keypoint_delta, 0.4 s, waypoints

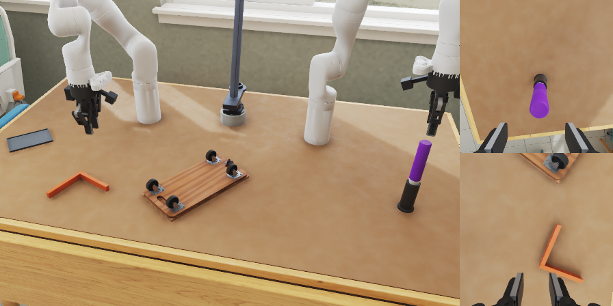R -412 666 1096, 0 100 0, -22 0 -98, 30. L 530 571 953, 2 100 -6, 38 5 92, 65. Camera 868, 0 57 82, 100 0 0

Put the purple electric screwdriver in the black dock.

L500492500499500501499501501
